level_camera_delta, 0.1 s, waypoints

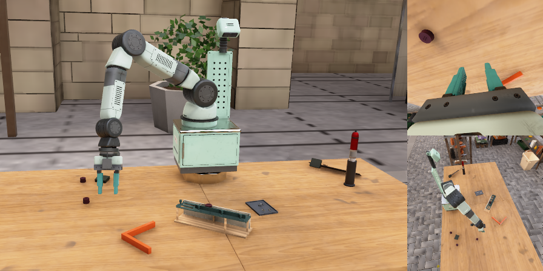R -322 616 1484, 2 95 -31, 100 0 7, 44. Camera 693, 1 26 97, 100 -3 0

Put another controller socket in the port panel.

R473508513493496499500
